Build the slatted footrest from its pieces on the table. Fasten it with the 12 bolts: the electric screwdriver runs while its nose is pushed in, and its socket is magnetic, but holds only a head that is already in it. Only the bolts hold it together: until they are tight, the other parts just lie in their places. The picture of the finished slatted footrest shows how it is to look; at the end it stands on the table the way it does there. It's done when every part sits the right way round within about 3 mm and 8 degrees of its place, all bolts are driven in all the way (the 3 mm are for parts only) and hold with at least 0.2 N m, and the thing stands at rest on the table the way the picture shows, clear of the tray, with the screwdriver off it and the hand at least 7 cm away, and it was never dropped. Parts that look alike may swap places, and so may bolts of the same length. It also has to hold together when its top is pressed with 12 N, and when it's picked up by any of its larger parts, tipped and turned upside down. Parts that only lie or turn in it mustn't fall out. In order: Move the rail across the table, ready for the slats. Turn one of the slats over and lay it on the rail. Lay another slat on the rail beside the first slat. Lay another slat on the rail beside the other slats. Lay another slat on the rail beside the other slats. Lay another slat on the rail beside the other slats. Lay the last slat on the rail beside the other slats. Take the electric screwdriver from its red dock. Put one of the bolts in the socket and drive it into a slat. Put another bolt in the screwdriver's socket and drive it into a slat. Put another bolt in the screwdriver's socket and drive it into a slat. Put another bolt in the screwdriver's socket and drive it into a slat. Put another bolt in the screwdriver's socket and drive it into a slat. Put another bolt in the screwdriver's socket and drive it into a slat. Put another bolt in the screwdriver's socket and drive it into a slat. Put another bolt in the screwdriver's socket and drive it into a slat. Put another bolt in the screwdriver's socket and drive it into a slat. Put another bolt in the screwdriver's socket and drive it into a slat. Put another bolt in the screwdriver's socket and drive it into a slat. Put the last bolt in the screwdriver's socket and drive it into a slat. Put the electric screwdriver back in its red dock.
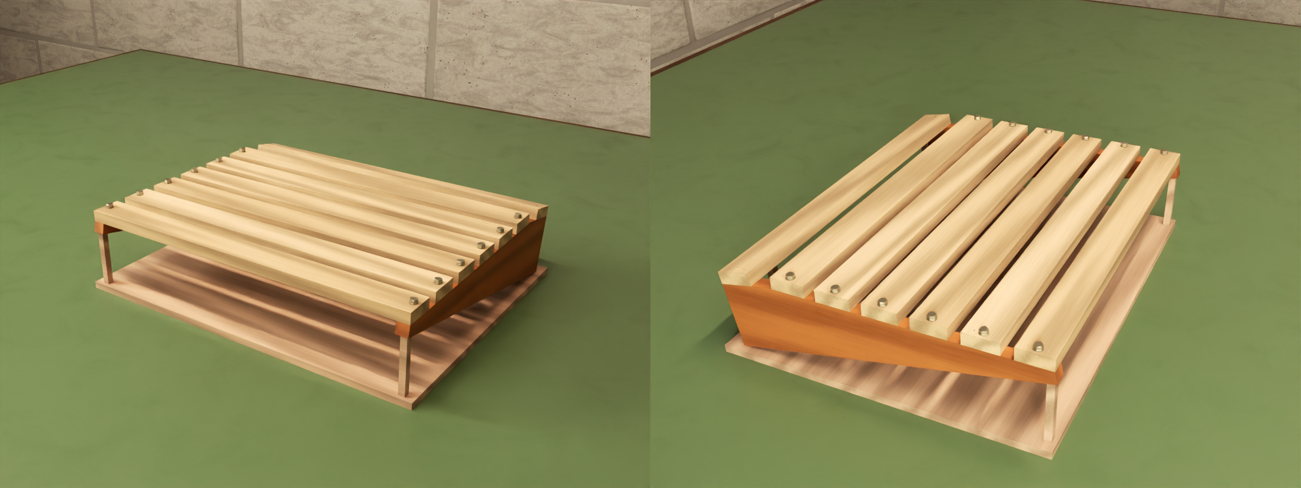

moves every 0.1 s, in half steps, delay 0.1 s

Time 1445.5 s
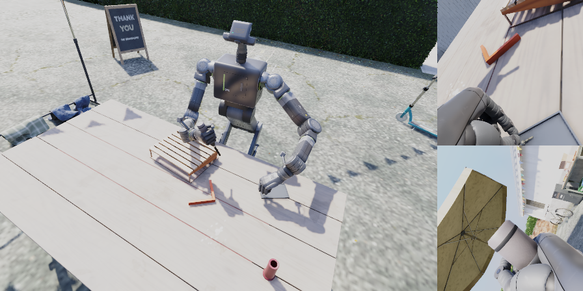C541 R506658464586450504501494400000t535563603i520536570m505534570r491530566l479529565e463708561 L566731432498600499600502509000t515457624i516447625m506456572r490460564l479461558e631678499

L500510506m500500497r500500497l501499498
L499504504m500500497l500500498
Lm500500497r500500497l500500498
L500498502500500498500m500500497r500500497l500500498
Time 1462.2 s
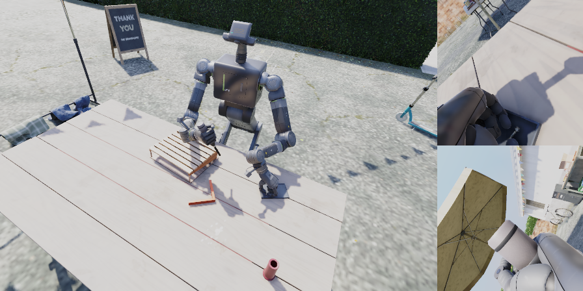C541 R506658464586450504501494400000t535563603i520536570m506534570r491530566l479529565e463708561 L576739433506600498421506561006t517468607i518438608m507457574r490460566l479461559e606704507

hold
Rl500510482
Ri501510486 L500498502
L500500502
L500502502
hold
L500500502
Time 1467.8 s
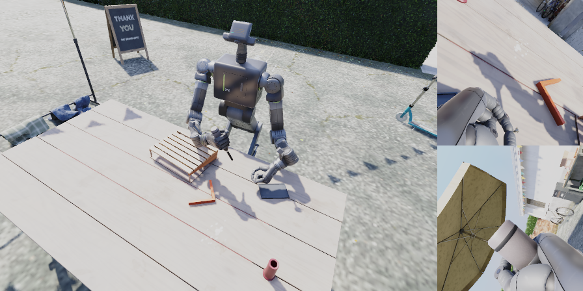C541 R525660457586449504501493400000t535563603i520536570m506534570r491530566l479529565e470705554 L549723450412534533524472593000t518459605i519446607m507455563r490457556l478459551e602719533

R556504481e511478472 L468482521496526540500
R551502486i502510486e513482474 L471478515497518528500
R540500489e511484480 L477476509498512516500
R530498495 L484478504500506508500
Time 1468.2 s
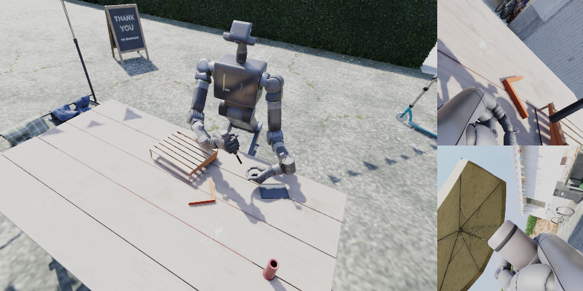C541 R535661453586449504501493400000t535563603i520536570m506534570r491530566l479529565e473701549 L543718453412515545542481589000t518459605i519446607m507455563r490457556l478459551e597719531

R519498497m499509489e505492489 L491482502i501506497
Rl499510482
hold
hold
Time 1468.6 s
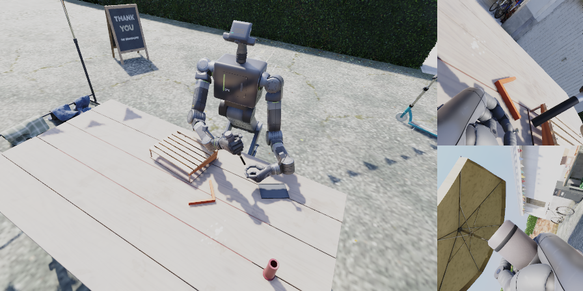C541 R538661452586450504501494400000t535563603i520536570m505534570r491530566l478529565e473701548 L542716453412514546543481588000t518459606i519447607m507455563r490457556l478459551e597719530

Rm500509489
Rl500510482
hold
Ri501510486
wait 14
Rm500509489
hold
hold
Ri502510486
hold
Rr499513486
L500494502
L500488502
L497482503
L497478503
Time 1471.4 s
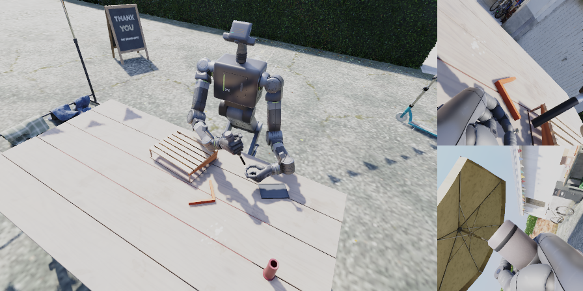C541 R538661452586450504501494400000t535563603i520536570m506534570r491530566l479529565e473701548 L542715453412514546543481588000t518459606i519447607m507455563r490457556l478459551e597719530

L497478503t500496498
L499480504i501506496
Ri501510486 L499486504
hold
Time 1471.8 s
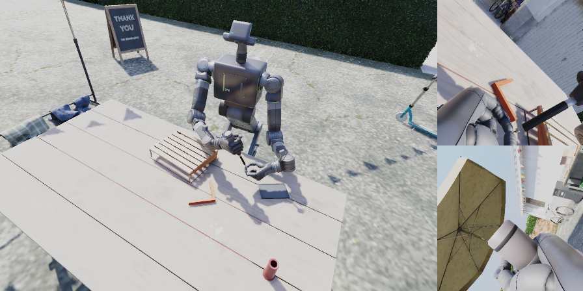C541 R538661453586450504501494400000t535563603i520536570m506534570r491530566l479529565e473701548 L542712453412514546543481588000t518459606i519447607m507455563r490457556l478459551e597719529

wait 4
L498498501
L498496501
L496494501
Rr498513486 L495494503
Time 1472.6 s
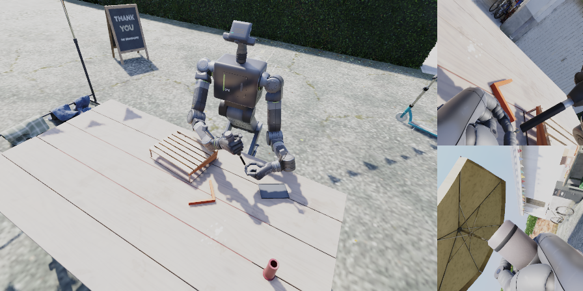C541 R538661452586450504501494400000t535563603i520536570m506534570r491530566l479529565e473701548 L542711453412514546543481588000t518459606i519447607m507455563r490457556l478459551e597719529

L495492503
L495490503
L496490501
L496490501
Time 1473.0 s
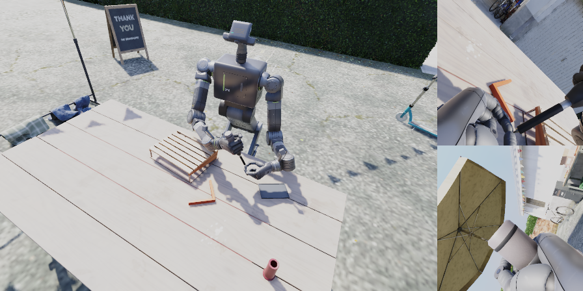C541 R538661452586450504501493400000t535563603i520536570m506534570r491530566l479529565e473701548 L541710453412514546543481588000t517459606i519447607m507455563r490457556l478459551e597718529

hold
Rl500510481
hold
hold
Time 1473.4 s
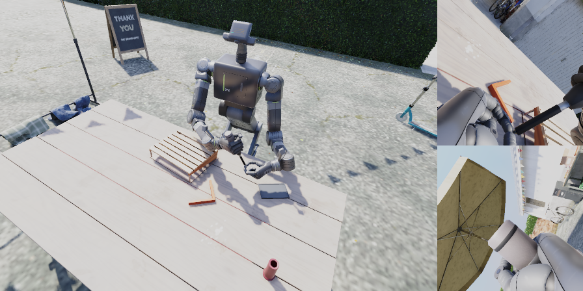C541 R538661452586450504501493400000t535563603i520536570m506534570r491530566l479529565e473701548 L541710453412514546543481588000t517459606i519447607m507455563r490457556l478459551e597718529

hold
Lt501493496i502508494
L495492503t502488493i503512491m500500501r500500501
L495490503t502486492i503514490
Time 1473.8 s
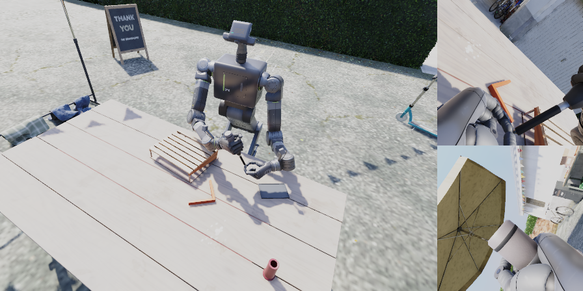C541 R538661452587450504501493400000t535563603i520536570m506534570r491530566l479529565e473700548 L541710453412514546543481588000t517459606i519447607m507455563r490457556l478459551e597718529

L493486502r499500500
L493486502m500500499
Ri502510486 L493486502
Rl500511482 L493488502
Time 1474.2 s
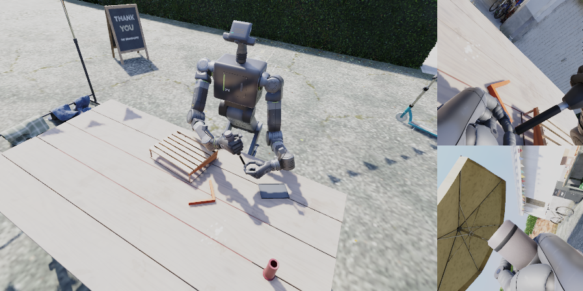C541 R538660452587450504501493400000t535563603i520536570m506534570r491530566l479529564e472700548 L540709453412514546543481588000t517459606i519446608m507455563r490457556l478459551e596718528

hold
L496490501t503487492
L496490501
L496490501
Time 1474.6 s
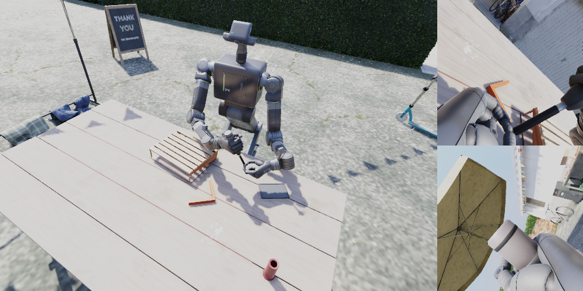C541 R538660452587451504501493400000t535563603i520536570m506534570r491530566l479529565e472700548 L540708453412514546543481588000t517459606i519447608m507455563r489457556l478459551e596718528

L495490503i503514489
Ri501510486l500510482 L495490503
L495488503
hold
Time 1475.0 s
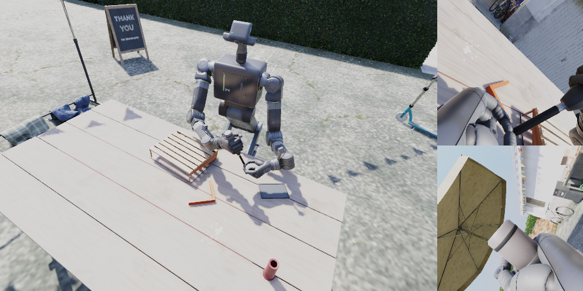C541 R538660452587451504501493400000t535563603i520536570m506534570r491530566l479529565e472700548 L539708453412514546543481588000t517459606i519447607m507455563r489457556l478459551e596718528

hold
Li503514490
hold
hold
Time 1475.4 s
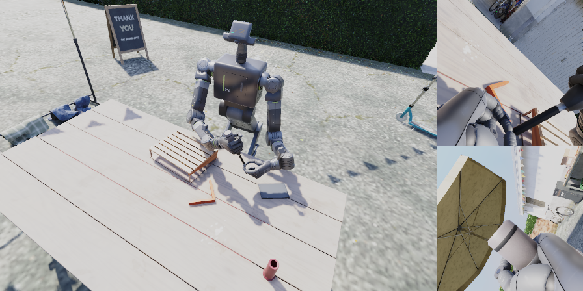C541 R538660452587451504501493400000t535563603i520536570m506534570r491530566l479529565e472700548 L539708453412514546543481588000t517459606i519447607m507455563r489457556l478459551e596718528

Le538492497
Rl499510482
hold
Lt503486491
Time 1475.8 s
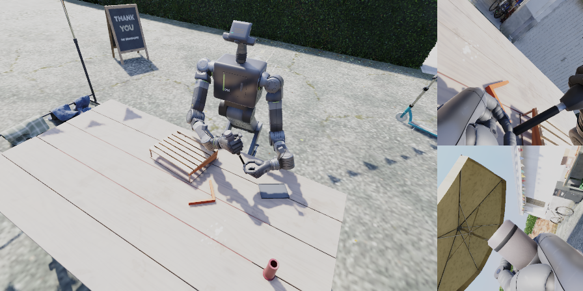C541 R538660452587451504501493400000t535563603i520536570m506534570r491530566l479529565e472700548 L539707453412514546543481588000t517459606i519447607m507455563r489457556l478459551e601717528

hold
Rl500510483
hold
hold
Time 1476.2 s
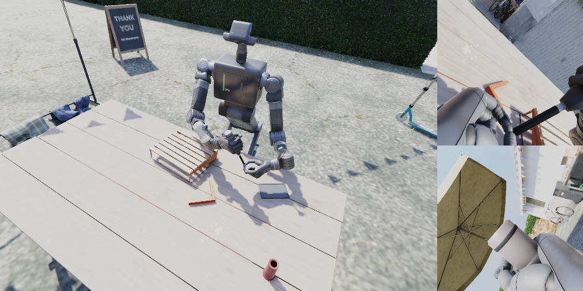C541 R537660452587451504501493400000t535563603i520536570m506534570r491530566l479529565e472700548 L539708453412514546543481588000t517459606i519447607m507455563r489457556l478459551e601717528

hold
L497494503
L500496502
L501500502
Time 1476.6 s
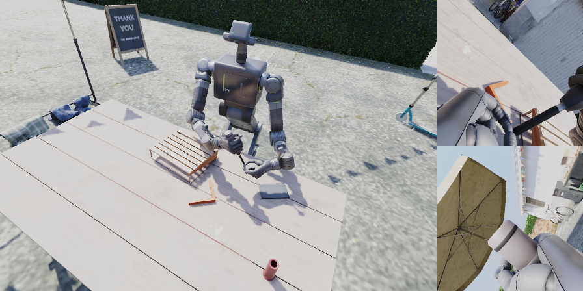C541 R538660452587451504501493400000t535563603i520536570m506534570r491530566l479529565e472700548 L539708453412514546543481588000t517459606i519447607m507455563r489457556l478459551e601717528

Rm499509489 L503500503
L503502503t502492496i502508495
Lt500499500i500501500
Lt500501500i500499500
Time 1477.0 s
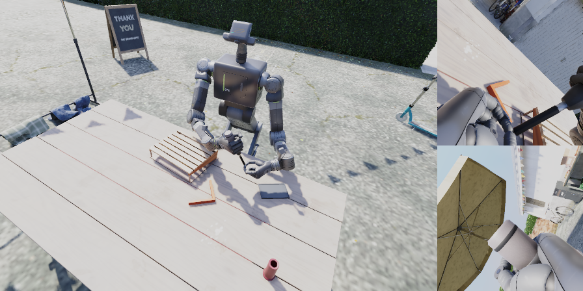C541 R538661452587451504501493400000t535563603i520536570m505534570r491530566l479529565e473700548 L540709453412514546543481588000t518459606i520447607m507455563r489457556l478459551e601717528

Lt499502500i498497501
Lt500503500i499496501
Rm500509489 Lt500503500i499496501
Lt500506500i498492501m500501504r500501502l501501502
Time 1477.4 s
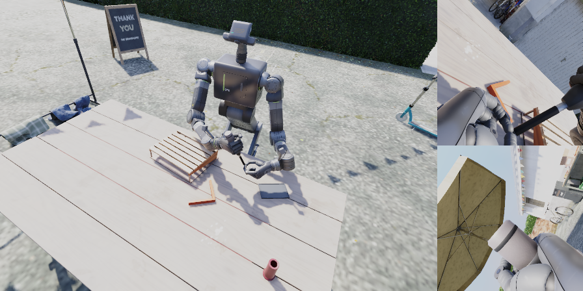C541 R538661452587451504501493400000t535563603i520536570m505534570r491530566l479529565e473700548 L540709453412514546543481588000t517461607i519446607m507455563r489457556l478459551e601717528

Li498492501m500501506r500500504l501502505
Lr500501504l500501504
Li500499500m499500506r501503504l500501503
L501498502t500501500m499500505r501502504l500500502
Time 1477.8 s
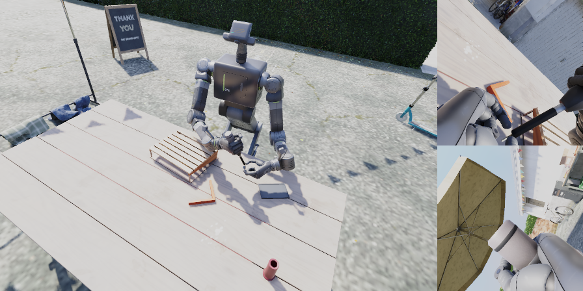C541 R538661453587450504501494400000t535563603i520536570m505534570r491530566l479529565e473701548 L540709453412514546543481588004t517466606i518438608m507456568r490458560l478460555e601717528

L504498499m500501505r500501505
L511498497m500500502l500500502
L520500493m500500502
R497496505 L524500494498502500500r500500501l500500502
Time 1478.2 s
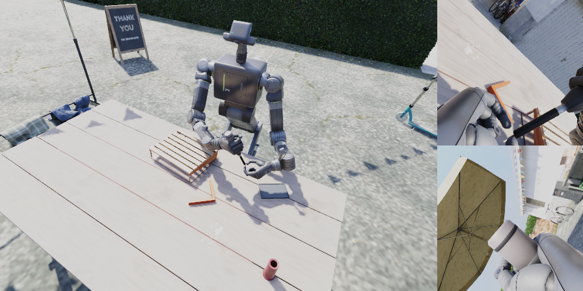C541 R538661453586450504501494400000t535563603i520536570m505534570r491530566l479529565e473701548 L541709452412514546543481588005t517467606i518438608m506457573r490460565l478460557e602717528

R488496514500500502500e478500505 L514500501494502499500
R473496526499500504500 L492498516491504496500l501500501
R456494543498502508500 L460498535487506493500l501500501
R440496559498502510500l499510483e438522550 L434496551485508492500
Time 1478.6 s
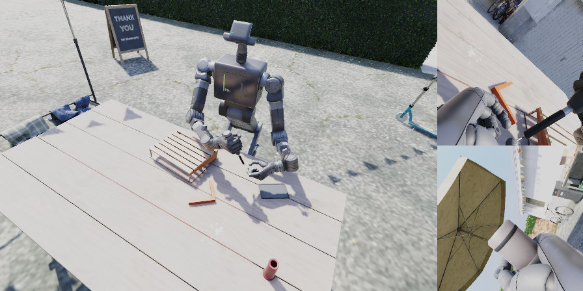C541 R535661455587451504501494400000t535563603i520536570m505534570r491530566l479529565e467702552 L543709453414518547545484588005t517467606i518438608m506456574r490460566l478461559e603717528

R427498570499502512500 L417496566483508494500
R417500576499502512500 L410496572481510493500
R415498578499502512500e417510574 L407496576480510491500
R415498578499502514500l500510483 L407494574480510491500e490510524
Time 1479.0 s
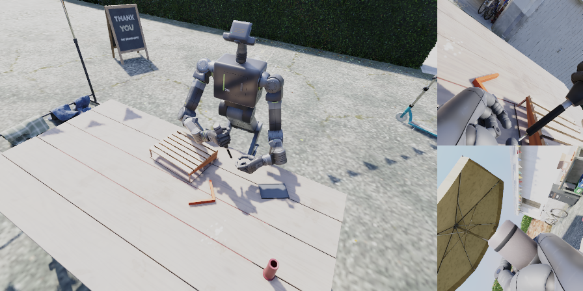C541 R520662469590457502499493400000t535563603i520536570m505534570r491530566l478529565e451706565 L527709465418528550550492587005t517467606i518438608m506456574r490460566l479461559e597720535

R417500578499502514500 L408492572481510493500e498506518
R415500578497502514500 L408492572481510493500e507500506
R417498576497502512500r499513486e448496586 L407490576481510493500
R417496576497502512500m500509489 L409490576480510491500e488502499
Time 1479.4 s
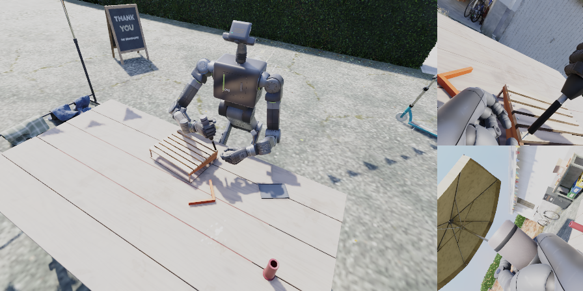C541 R503663484594465500497493400000t535563603i520536570m505534570r491530566l479529565e436704582 L508709480423539551555501583005t517467606i518438608m506456574r490460566l479461559e597721538

R418496579499502512500 L407490574480508491500e484500490
R420496579499502514500 L408492572480508491500e483496479
R423498576499502514500 L406492571481510493500e479492468
R423500576497502514500e481486586 L408492572481510493500e470490462
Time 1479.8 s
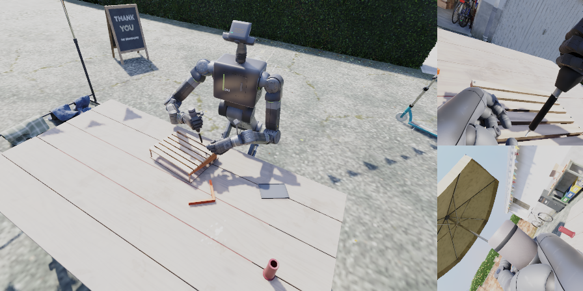C541 R487663499596473498496492400000t535563603i520536570m506534570r491530566l479529565e427700600 L489707494429551549561508579005t517467606i518438608m506456574r490460566l479461559e593720534

R421500575497502512500 L411494568482510491500e464488454
R419498577499502512500e499494584 L409494568482510491500e455484448
R417496578499502512500 L408494570479510493500e449476442
R419498575499502512500e509492570 L415496567481508493500e445474447
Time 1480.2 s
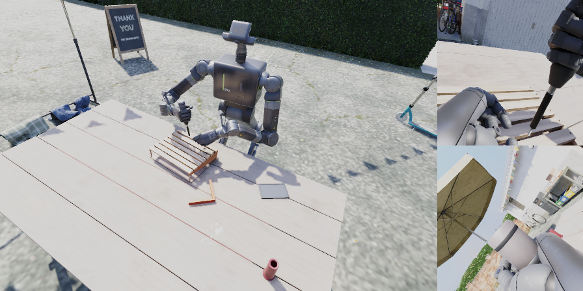C541 R471664515598481496494491401000t535563603i520536570m506534570r491530566l479529565e426697617 L471707508436561547567514573005t517467606i518438608m506456574r490460566l479461559e584717524

R422500571499502512500 L427496562483508494500e438480466
R433508563499502512500e512494552 L441498547487506495500
R446516550498500510500e518504535 L457500532491504496500
R463522534499500506500 L475500518
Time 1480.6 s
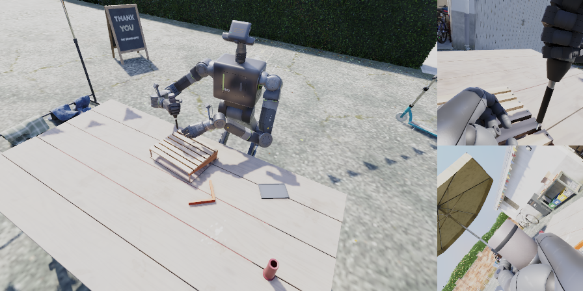C541 R458665527599488494492491401000t535563603i520536570m506534570r491530566l479529565e427695627 L457707519441568543571519568005t517467606i518438608m506456574r490460566l479461559e575714520

R482526516e519516507 L490498508498502500500
R492526506
R500520502 L502498499
R500510500
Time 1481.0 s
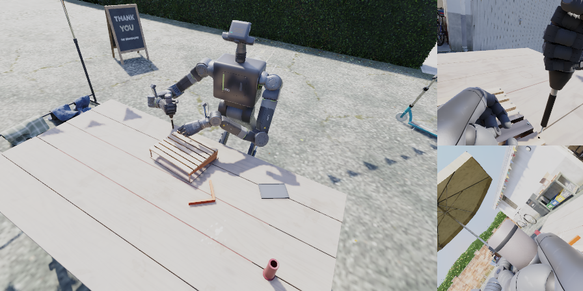C541 R453671532599489493492490401000t535563603i520536570m506534570r491530566l479529565e431699630 L454707521442570542572520566005t517467606i518438608m506456574r490460566l479461559e571714520

hold
R502498500499500504500
Rr498513486
hold
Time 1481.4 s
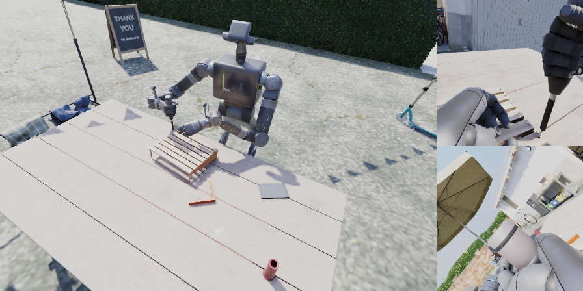C541 R453672532599490494493490401000t535563603i520536570m506534570r491530566l479529565e431699630 L454707521442570542572520566005t517467606i518438608m506456574r490460566l479461559e571714520

hold
hold
hold
hold
hold
hold
hold
hold
Ri502510486
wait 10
R502498499
R503500497
R503502497
R502504499
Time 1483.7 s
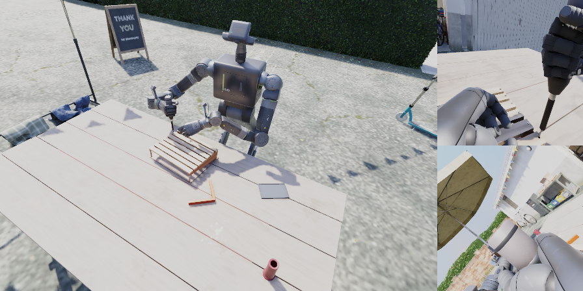C541 R453672532599490494493490401000t535563603i520536570m506534570r491530566l479529565e431699630 L454707521442570542572520566005t517467606i518438608m506456574r490460566l479461559e571714520

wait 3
Rl500511483
hold
R504498499i501510487
R506502500
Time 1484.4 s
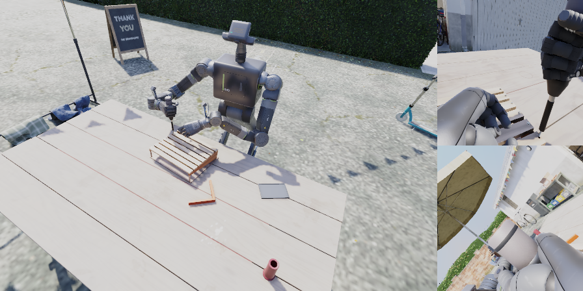C541 R453673532599490494493490401000t535563603i520536570m506534570r491530566l479529565e432699630 L454707521442570542572520566005t517467606i518438608m506456574r490460566l479461559e571714520

R506508501
R504508501
R500504498
R500500498
